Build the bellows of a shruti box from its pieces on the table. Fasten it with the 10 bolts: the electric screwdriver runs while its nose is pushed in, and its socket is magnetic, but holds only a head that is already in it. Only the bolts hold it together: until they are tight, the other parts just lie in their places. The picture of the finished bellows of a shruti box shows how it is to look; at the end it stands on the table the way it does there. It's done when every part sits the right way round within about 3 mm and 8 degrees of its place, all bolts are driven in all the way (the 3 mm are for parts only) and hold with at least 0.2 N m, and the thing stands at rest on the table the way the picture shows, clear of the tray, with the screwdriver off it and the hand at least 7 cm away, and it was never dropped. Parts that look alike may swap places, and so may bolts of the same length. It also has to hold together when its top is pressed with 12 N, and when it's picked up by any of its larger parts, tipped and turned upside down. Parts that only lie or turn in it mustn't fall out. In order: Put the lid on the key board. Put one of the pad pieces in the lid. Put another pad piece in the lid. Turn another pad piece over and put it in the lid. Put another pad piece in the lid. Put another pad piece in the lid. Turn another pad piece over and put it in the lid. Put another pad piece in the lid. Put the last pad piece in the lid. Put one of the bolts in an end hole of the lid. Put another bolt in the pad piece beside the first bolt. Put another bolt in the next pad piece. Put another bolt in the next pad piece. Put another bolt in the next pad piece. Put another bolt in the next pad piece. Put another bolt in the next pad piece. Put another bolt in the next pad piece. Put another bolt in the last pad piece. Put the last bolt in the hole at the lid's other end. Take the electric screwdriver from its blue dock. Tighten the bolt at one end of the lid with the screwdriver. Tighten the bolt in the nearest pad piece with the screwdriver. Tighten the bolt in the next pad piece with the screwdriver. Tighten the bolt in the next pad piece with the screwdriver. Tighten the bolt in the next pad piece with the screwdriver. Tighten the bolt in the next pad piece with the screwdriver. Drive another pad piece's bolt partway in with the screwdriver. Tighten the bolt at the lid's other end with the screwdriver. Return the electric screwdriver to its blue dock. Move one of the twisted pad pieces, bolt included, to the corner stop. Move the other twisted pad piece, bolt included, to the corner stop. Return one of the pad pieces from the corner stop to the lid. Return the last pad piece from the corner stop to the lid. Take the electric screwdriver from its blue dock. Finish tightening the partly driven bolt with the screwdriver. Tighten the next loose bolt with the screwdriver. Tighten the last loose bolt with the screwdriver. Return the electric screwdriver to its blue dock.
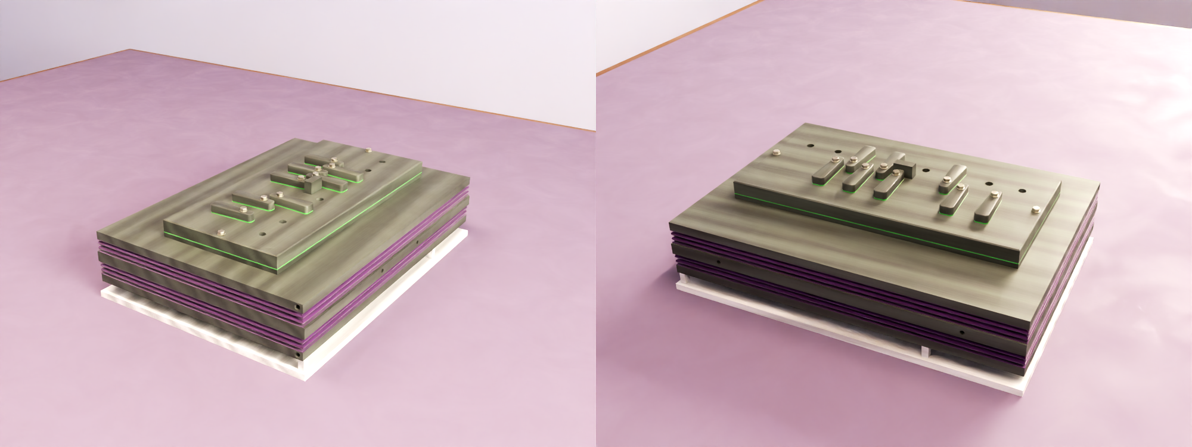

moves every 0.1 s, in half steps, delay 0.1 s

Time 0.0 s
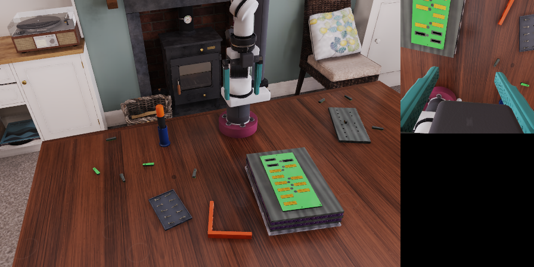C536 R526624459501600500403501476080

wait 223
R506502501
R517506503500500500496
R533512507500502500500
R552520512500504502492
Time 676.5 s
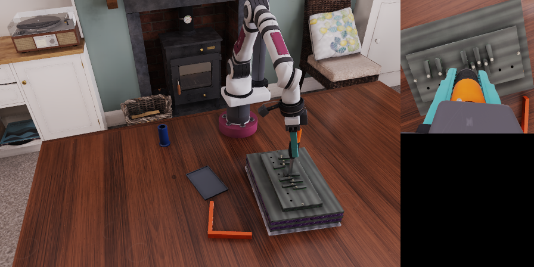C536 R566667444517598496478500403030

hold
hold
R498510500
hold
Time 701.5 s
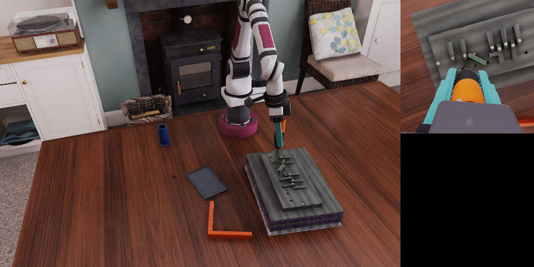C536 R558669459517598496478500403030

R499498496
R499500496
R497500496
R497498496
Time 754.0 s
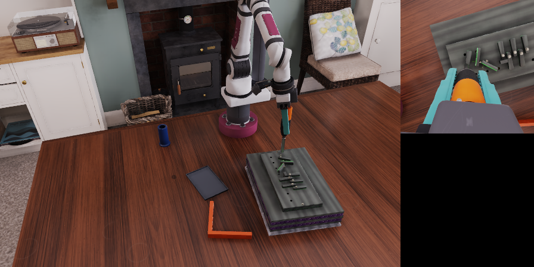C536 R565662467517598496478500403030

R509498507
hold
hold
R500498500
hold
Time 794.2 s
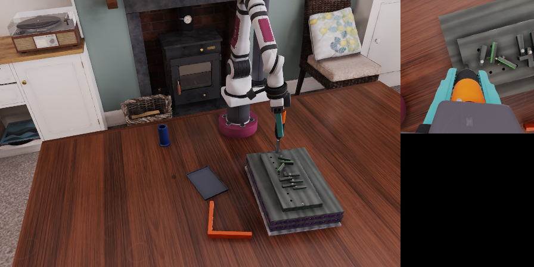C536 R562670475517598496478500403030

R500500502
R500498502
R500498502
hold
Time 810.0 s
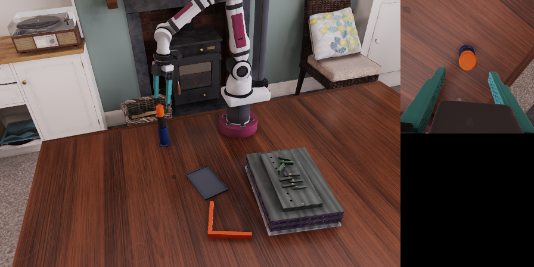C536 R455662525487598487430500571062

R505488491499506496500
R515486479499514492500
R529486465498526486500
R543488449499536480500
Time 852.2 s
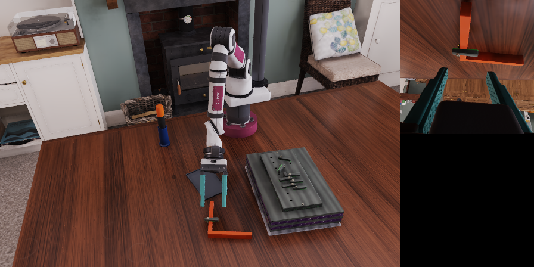C536 R502696419497563423600500496055

R547460513495464495500
R557464517497458494500
R562468523499454494500
R565470528501452494496
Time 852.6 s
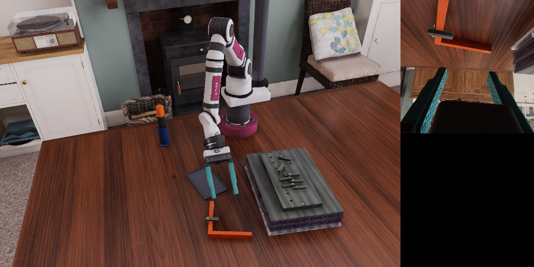C536 R515687424525561425596497529058

R565470530503450493500
R566470532505448495500
R569472538510446500497
R572474546512444502496
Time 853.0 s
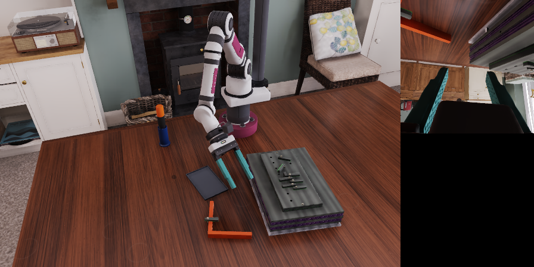C536 R527682430548564440581494558051

R575480553515442508500
R576484557518440513500
R572488558519438519500
R566492559520438525497
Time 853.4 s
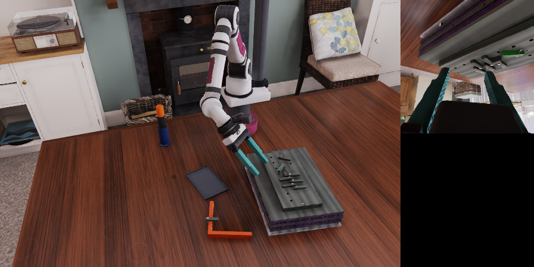C536 R543678442560575473550492586050

R562498559517442534500
R560506561514446540500
R558512564509450545500
R556514562502454550500
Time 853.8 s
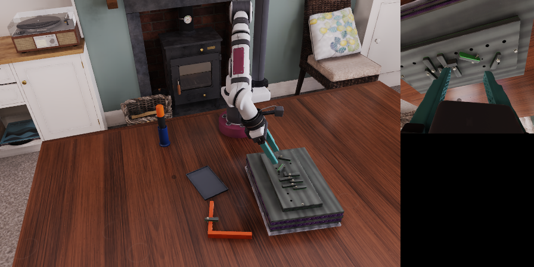C536 R558679457535594503511493599047

R549518553496460549500
R541524542493466544497
R533526533491474534500
R526524524492484524500
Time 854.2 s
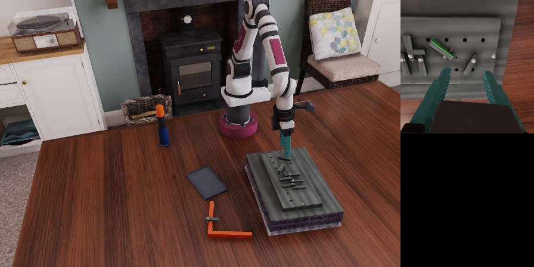C536 R565684465506600502491499600044

R514518514494492513500
R507512505499496504500
R502508502
hold
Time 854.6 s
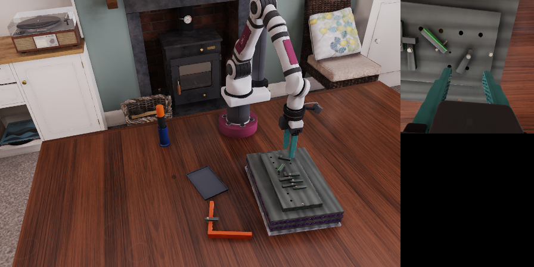C536 R567687467500600500487500599044

hold
hold
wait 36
R500500500500500500505
R500502500
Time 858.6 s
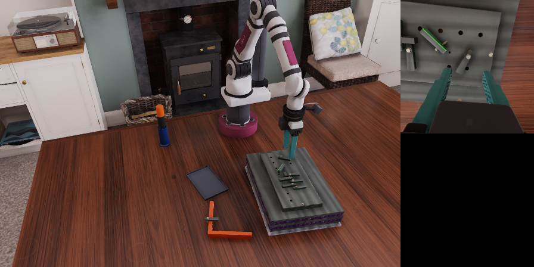C536 R567687467500600500487500599044

R502506500500500500503
R502512500
R500518500
R500520498
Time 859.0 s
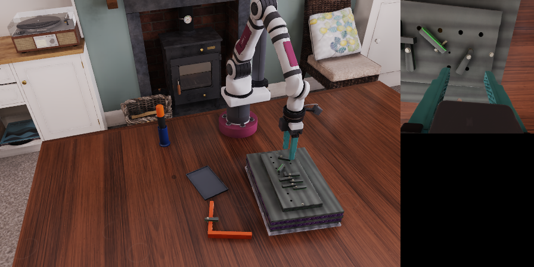C536 R568689467500600500487500599048

R500518498500500500497
R500512498
R498508500
R498504500
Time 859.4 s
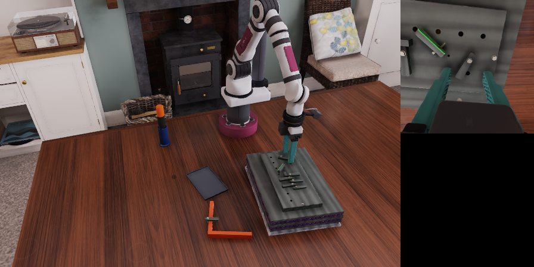C536 R567692466500600500487500599045

R500502500
R500500500500500500497
R500500500
R502500500500500500497
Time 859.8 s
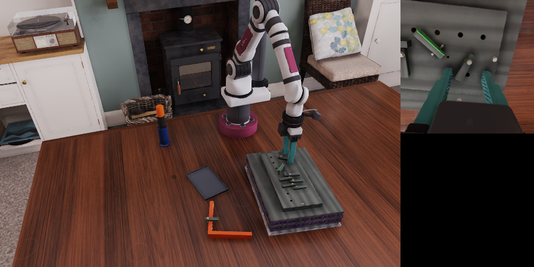C536 R567692466500600500487500599042

hold
hold
R500500500498500500497
hold
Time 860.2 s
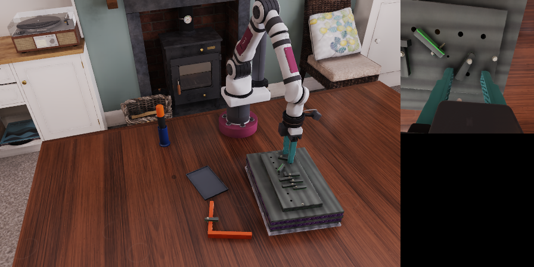C536 R568693466500600499487501599036

R500500500500500500497
hold
R500500500500500500497
hold
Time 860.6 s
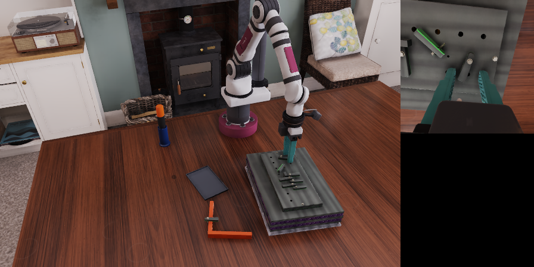C536 R568693466500600499487501599030

hold
R500500500500500500497
hold
R500500500500500500497
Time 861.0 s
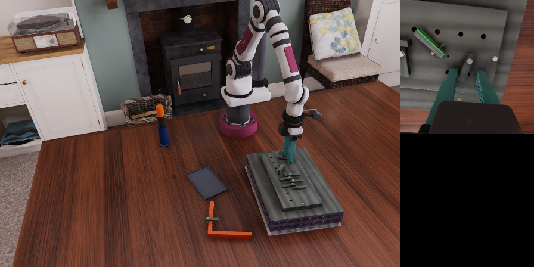C536 R568693466500600499487501599027

hold
R500500500500500500497
hold
R500500500500500500497
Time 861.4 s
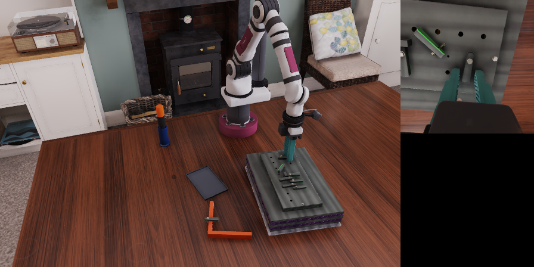C536 R568693466500600499487501599021

hold
R500500500500500500497
hold
R500500500500500500497
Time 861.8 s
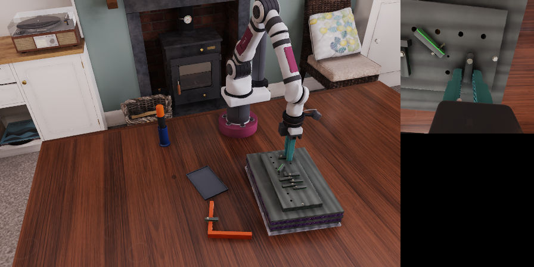C536 R568693466500600499487501599015

hold
R500500500500500500497
hold
hold
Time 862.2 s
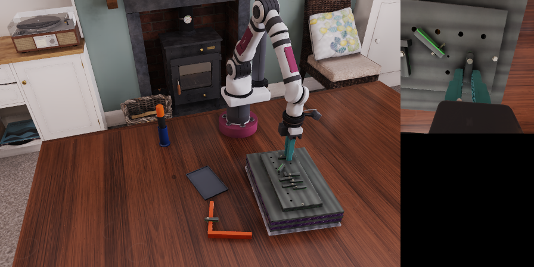C536 R568693466500600499487501599011

hold
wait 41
R500500502
hold
R500498502
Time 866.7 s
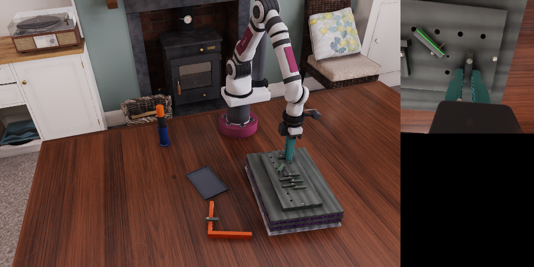C536 R568693466500600499487501599011

hold
R500500502
hold
hold
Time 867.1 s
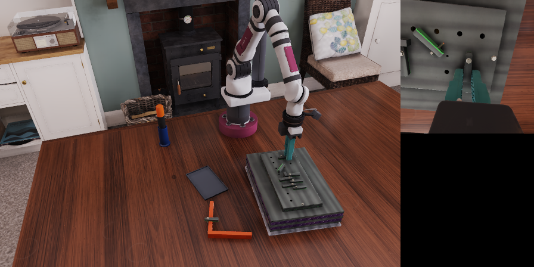C536 R568692467500600499487501599011

hold
hold
R500500500502500500507
hold
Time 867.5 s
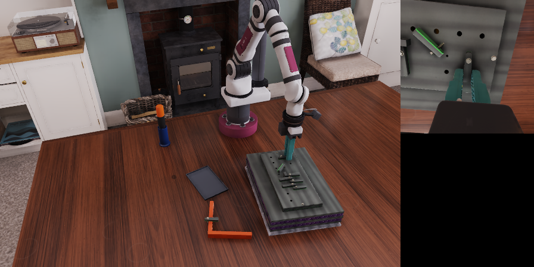C536 R568692467500600500487500599018

hold
hold
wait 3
R500498500
R498494500498500500506
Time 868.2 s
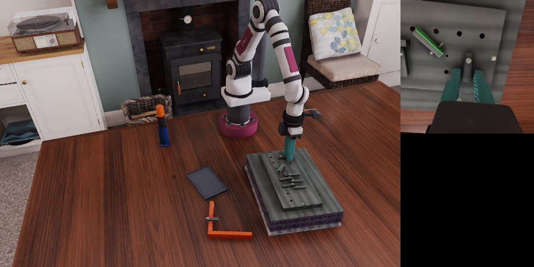C536 R568692467500600500487500599018

R500488500
R502482500500500500517
R500478500
R500476500500500500505
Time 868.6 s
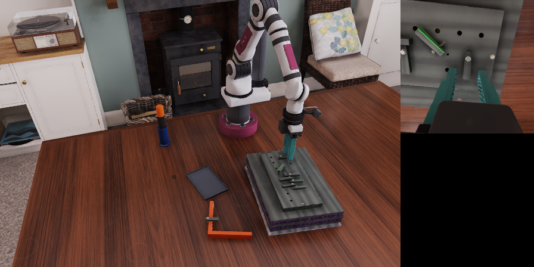C536 R568689467500600499487501599035

R500480498
R500488500
hold
R500498500
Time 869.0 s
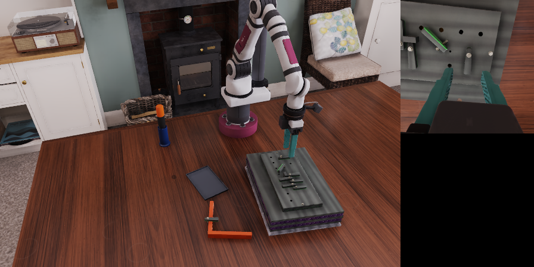C536 R568686467500600499487501599040

hold
R500500500
hold
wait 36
R498494498502502502500
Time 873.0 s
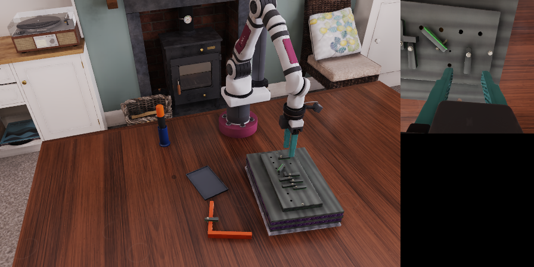C536 R568686467500600499487501599040

R497488496505504505505
R495482491508508513500
R490478485513514520504
R485476480516520528500
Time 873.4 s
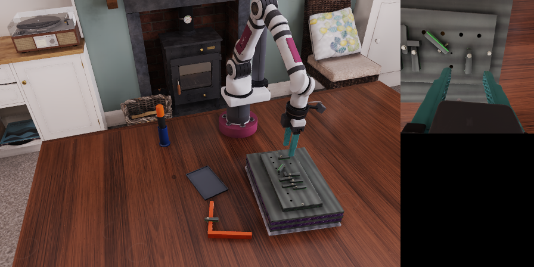C536 R566682465491599506494494600045

R482478476518528538500
R480486473515536546503
R477496469510542549506
R477508469504544550500
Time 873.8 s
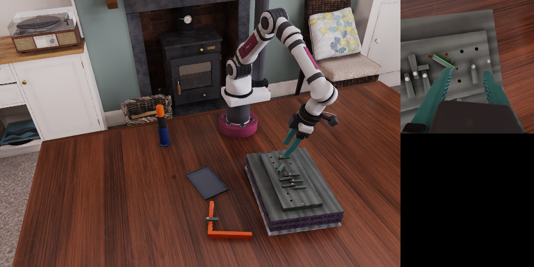C536 R562678459465591523523485596050

R480518473499544547500
R484524478498538539500
R489526483496528529500
R493520491497518519500
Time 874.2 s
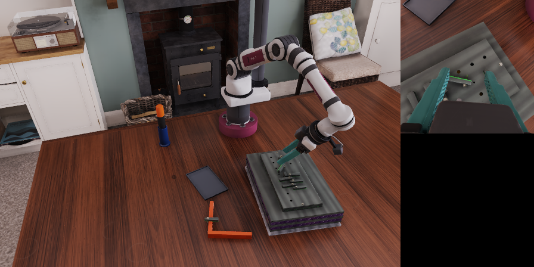C536 R558682454449578535552496585050

R493512495497510509504
hold
R500502500498500502500
hold
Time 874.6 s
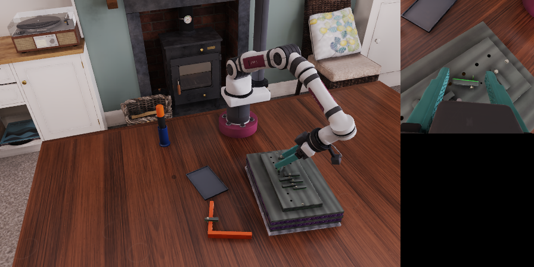C536 R558684454447577536556500583054

R500500500
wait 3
R500500500500500500503
hold
R500500500500500500497
